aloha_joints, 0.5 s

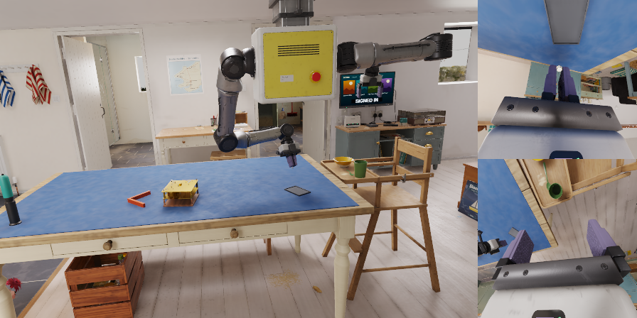R joints 73 102 -78 128 84 -76 37, 330 -499 453, 17 -3 -98, -17 -99 0, 94. L joints 24 11 -75 99 56 -95 90, 208 -53 141, -48 -10 -87, 19 -98 0, 8. Torso joints 696. Base. Camera -1265 336 587, 96 -8 -26, -9 -99 -5
[0.420, 0.195, -1.316, 1.729, 0.974, -1.658, 1.564, 0.09, 1.277, 1.782, -1.355, 2.228, 1.467, -1.335, 0.642, 1.00, 0.696, 0.000, 0.000, 0.000]

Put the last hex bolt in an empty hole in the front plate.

[0.426, 0.196, -1.321, 1.754, 0.958, -1.672, 1.582, 0.00, 1.276, 1.781, -1.355, 2.228, 1.467, -1.335, 0.642, 1.00, 0.696, 0.000, 0.000, 0.000]
